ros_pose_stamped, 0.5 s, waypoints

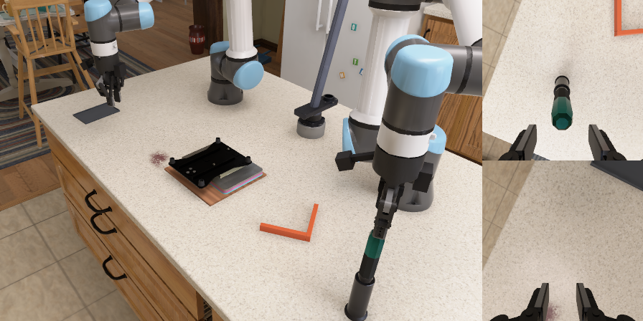R 558 -371 172, 0 0 -100, -87 -50 0, 30. L 492 570 272, 0 1 -100, -89 -45 0, 56. Camera 1036 817 761, -54 -62 -57, -76 65 1
right_pose: {position: {x: 0.5585, y: -0.3714, z: 0.1721}, orientation: {x: 0.865, y: -0.501, z: 0.000, w: 0.002}}
right_gripper: {position: 0.0299}
left_pose: {position: {x: 0.4918, y: 0.5702, z: 0.2716}, orientation: {x: -0.851, y: 0.525, z: 0.004, w: 0.003}}
left_gripper: {position: 0.0556}

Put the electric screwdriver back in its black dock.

right_pose: {position: {x: 0.5584, y: -0.3714, z: 0.1722}, orientation: {x: 0.865, y: -0.501, z: 0.000, w: 0.002}}
left_pose: {position: {x: 0.4930, y: 0.5706, z: 0.3265}, orientation: {x: -0.851, y: 0.525, z: 0.005, w: 0.000}}
